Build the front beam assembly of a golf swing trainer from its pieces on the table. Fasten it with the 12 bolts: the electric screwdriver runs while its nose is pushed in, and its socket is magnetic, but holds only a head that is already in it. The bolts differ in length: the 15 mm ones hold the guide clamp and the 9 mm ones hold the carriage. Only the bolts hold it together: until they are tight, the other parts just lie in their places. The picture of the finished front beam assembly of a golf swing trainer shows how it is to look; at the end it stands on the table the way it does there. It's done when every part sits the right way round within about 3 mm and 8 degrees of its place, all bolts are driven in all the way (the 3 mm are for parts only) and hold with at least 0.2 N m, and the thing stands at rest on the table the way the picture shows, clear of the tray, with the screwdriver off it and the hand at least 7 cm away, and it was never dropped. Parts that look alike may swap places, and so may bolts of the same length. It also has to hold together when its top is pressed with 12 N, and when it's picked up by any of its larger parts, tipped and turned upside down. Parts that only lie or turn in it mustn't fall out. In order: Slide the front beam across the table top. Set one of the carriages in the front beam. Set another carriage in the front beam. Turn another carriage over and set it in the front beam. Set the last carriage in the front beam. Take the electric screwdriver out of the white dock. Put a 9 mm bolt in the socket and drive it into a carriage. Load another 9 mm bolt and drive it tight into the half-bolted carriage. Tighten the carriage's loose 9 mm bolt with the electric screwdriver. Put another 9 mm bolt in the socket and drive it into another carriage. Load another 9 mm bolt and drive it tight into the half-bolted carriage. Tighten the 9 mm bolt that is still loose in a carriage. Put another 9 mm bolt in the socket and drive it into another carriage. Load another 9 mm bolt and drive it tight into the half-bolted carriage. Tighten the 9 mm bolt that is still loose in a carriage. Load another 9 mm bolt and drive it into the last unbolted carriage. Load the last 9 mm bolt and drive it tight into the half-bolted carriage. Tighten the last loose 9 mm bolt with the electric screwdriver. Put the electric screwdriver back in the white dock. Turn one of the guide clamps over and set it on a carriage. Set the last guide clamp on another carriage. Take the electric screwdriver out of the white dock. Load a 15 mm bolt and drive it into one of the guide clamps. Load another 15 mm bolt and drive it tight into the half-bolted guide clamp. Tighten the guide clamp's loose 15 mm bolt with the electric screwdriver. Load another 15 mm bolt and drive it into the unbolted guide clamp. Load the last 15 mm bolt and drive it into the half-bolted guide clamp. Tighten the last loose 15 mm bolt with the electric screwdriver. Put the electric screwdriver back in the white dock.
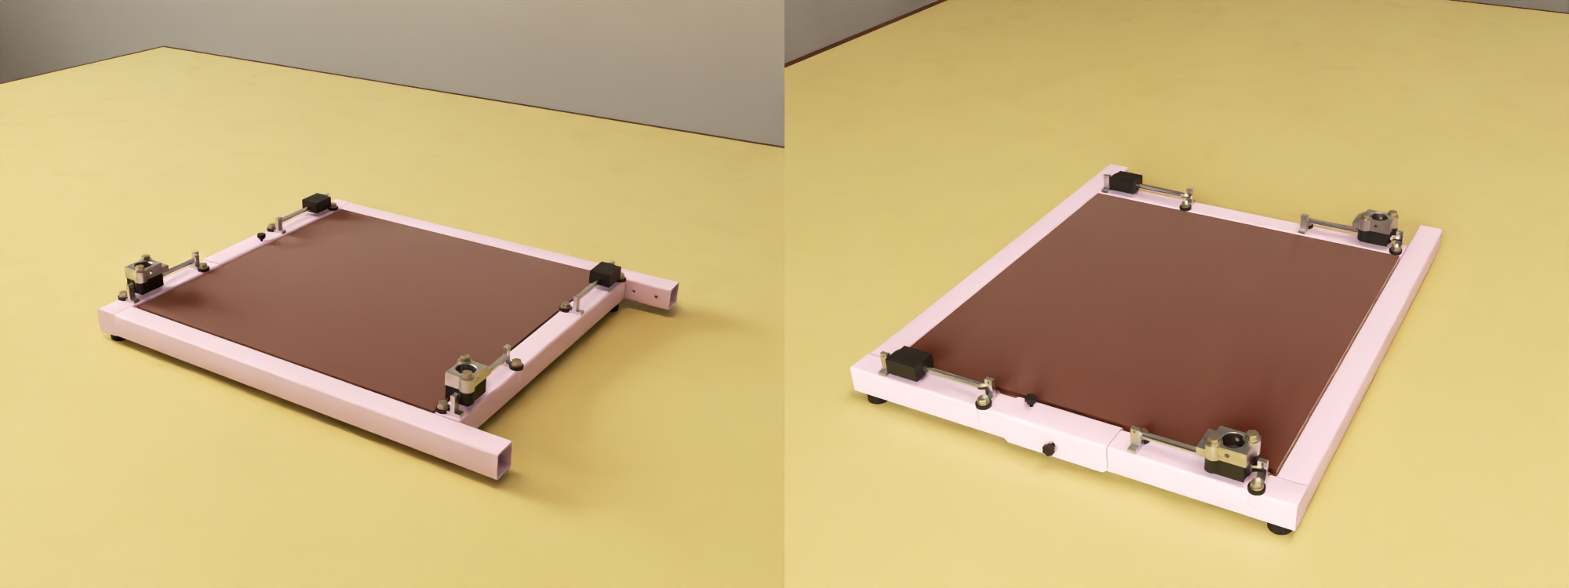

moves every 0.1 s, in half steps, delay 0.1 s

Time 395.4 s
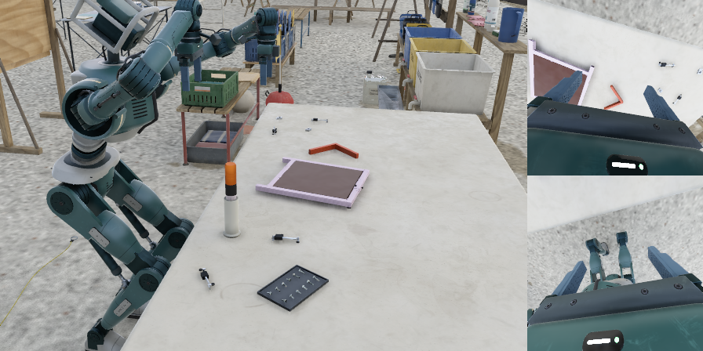C523 R446598643500600500484500401110e423577581 L502612718500600500517500599110e459590771

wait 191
R500496500 L500496500
R500484500e500484500 L500484500e500484500
R500470500e500468500 L500470500e500468500
R500456500e501454498 L500456500e499454502
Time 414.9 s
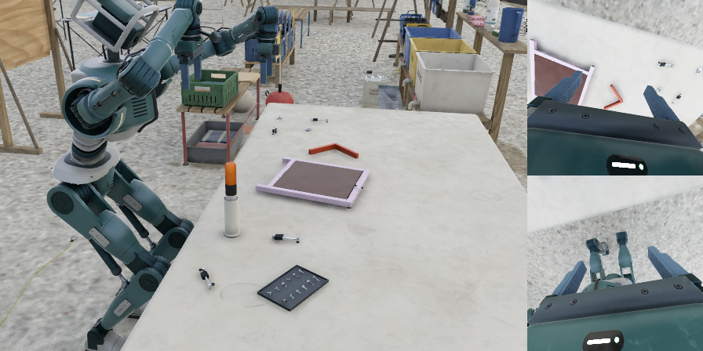C523 R446594643500600500484500401110e423574581 L502609718500600500517500599110e459586770

R500448500e501446498 L500448500e500446500
R500440500e501438498 L500438500e502438501
R500438500e502436496 L498436499e502438501
R500440500e505436496 L500440500e504440505
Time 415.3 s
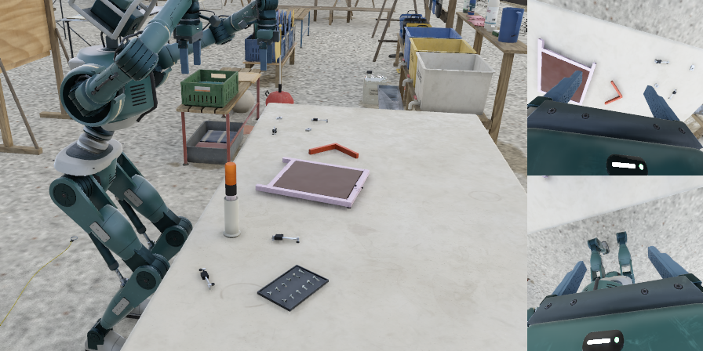C523 R446582643500600500484500401110e422562582 L502596718500600500517500599110e459574770

R500448500e507442495 L500450500e506446506
R500460500e508452493 L500460500e508456507
R499476502e509468491 L500476500e508472507
hold
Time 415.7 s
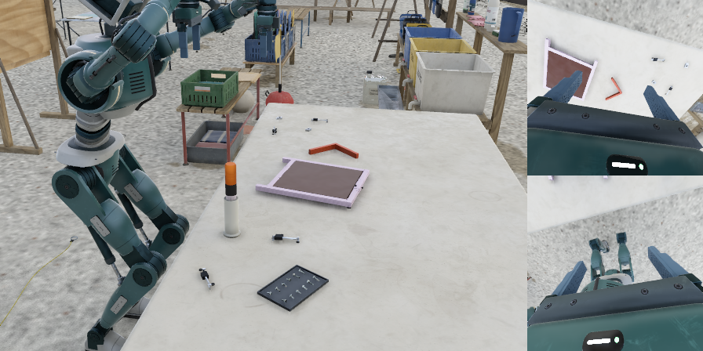C523 R446573643500600500484500401110e422553581 L502587718500600500517500599110e459565770

hold
hold
hold
hold
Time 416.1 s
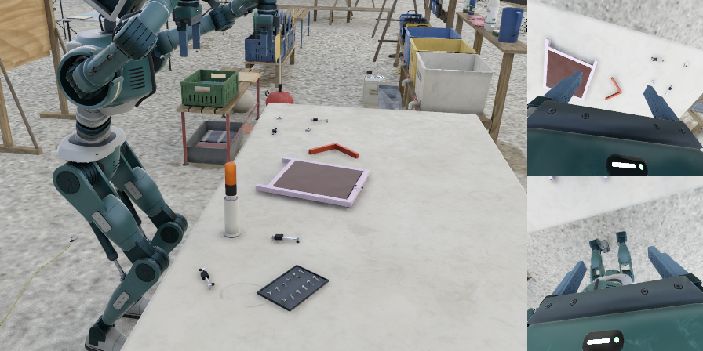C523 R446573643500600500484500401110e422553581 L502587718500600500517500599110e459565770

hold
hold
B502498500
B508494500
B517488500
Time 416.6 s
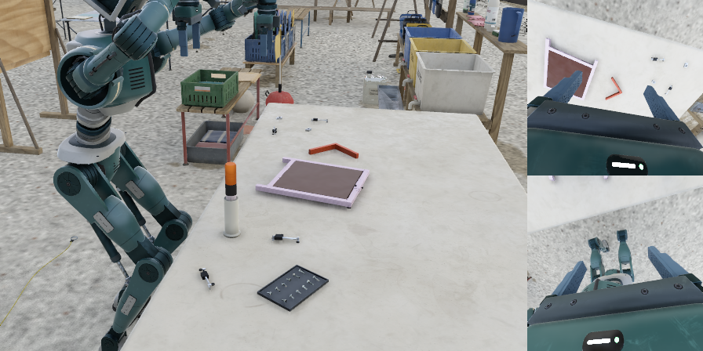C523 R447572642501600500484500401110e424553580 L503587717501600500517500599110e460565769

B527481500
B534475500
B540470500
B544467500
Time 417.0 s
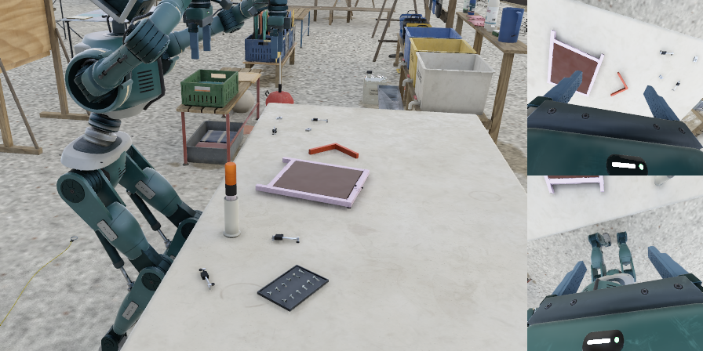C523 R459573630501600500484500401110e435553568 L515587705500600500517500599110e472565757

B547466500
B548465500
R500500500 B547466500
B543468500
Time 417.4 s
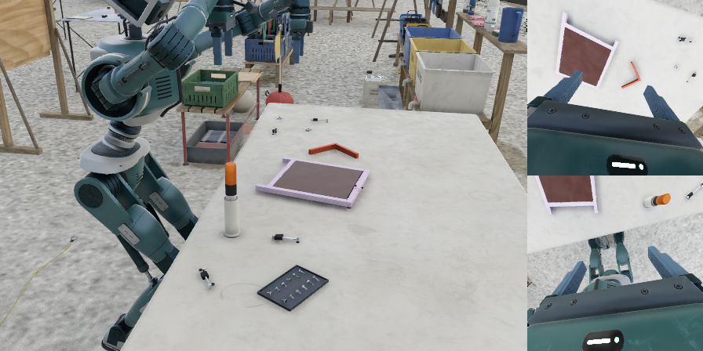C523 R477573612500600500484500401110e453553550 L533587687500600500517500599110e490565739

B538472500
B532477500
B525482500
B516488500
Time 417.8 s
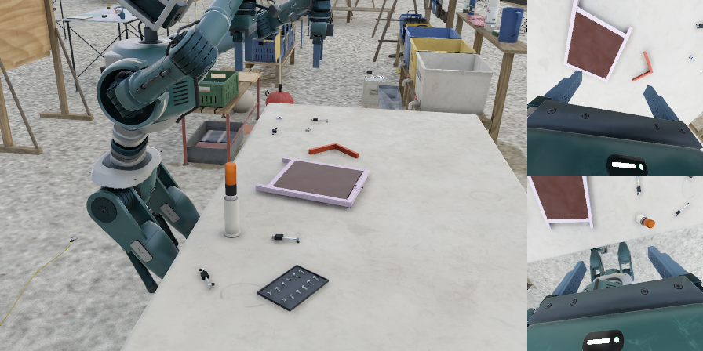C523 R490573599500600500484500401110e466553537 L545588674500600500517500599110e502565726

B507495501
hold
L498498504
hold
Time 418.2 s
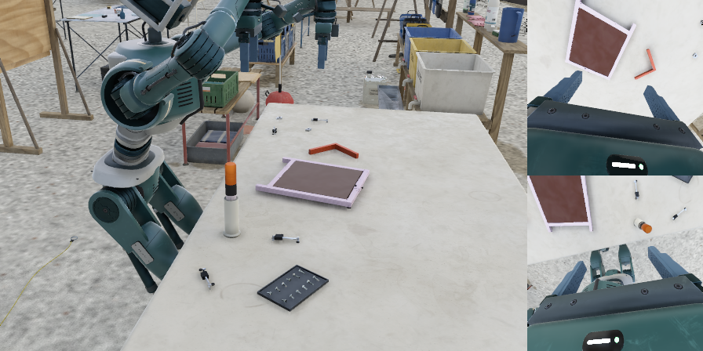C523 R491573598500600500484500401110e467553536 L546587673500600500517500599110e504565725

hold
hold
hold
hold
hold
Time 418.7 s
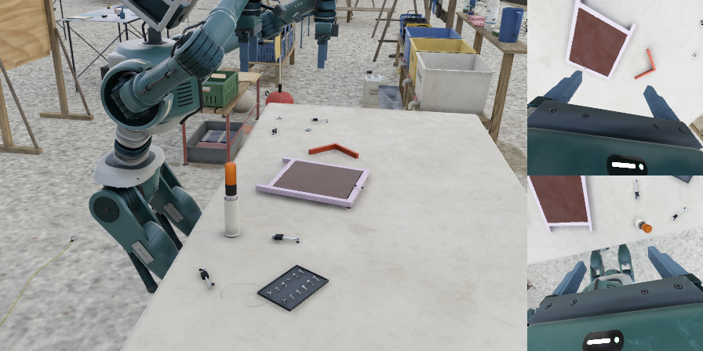C523 R491573598500600500484500401110e467553536 L547587673500600500517500599110e504565725

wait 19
R501504498500504500500 L503504499500496500500
R503514495500512500500e484490491 L506512497499488497500e495492504
R507528488500528500500e467482482 L515526490497474494500e491486509
R509544484500544500500e455476478 L522540485495460493500e491490509
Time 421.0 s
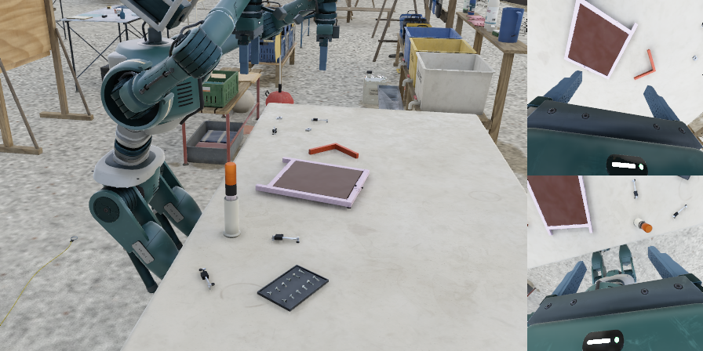C523 R492576596500600500474500404110e464551534 L548590672503600499507501600110e503563726

R512562477500558500500e459486475 L530554482491446491500
R518574471500568500500 L536564479491436488500
R519580469500572500460 L537568477488430489500
R521586470500574500460e487524473 L538568475486428488500
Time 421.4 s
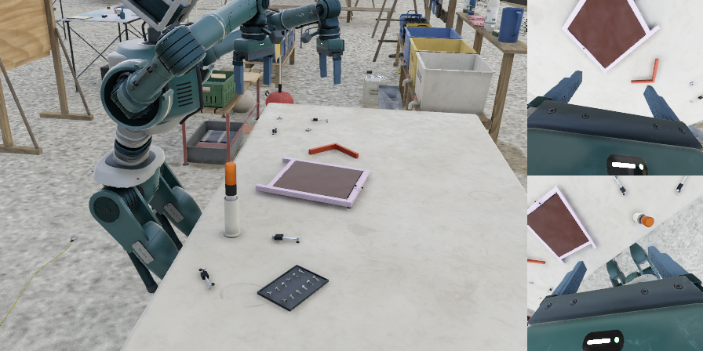C523 R495591591500600500432500427104e458552528 L555603667511599496463508592110e504567727

R520586472501576498460 L538570475483430489500
R519582474501576498461 L537572474481432490500
R518582471500576500500 L535574473478430490500
R519580469500574500500e496522486 L536572476478430490500
